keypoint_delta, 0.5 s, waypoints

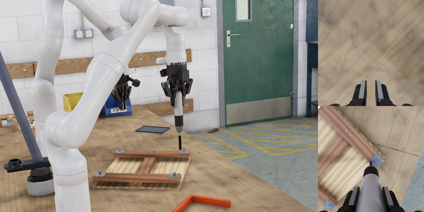R 54 339 1663, 0 100 1, 82 0 57, 32. L -184 403 1959, 0 100 1, -51 1 -86, 12. Camera 584, -1 21 98, 100 5 0

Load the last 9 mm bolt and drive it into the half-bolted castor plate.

R499504500527500517475500482 L500500500
